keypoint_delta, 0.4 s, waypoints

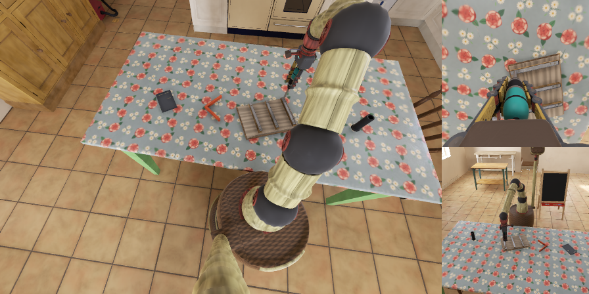R 374 690 679, -1 100 0, 4 0 -100, 34. Base. Camera 1623, 0 92 40, 100 0 0

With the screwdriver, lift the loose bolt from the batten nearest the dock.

R501499500500500465498501533 B500500500
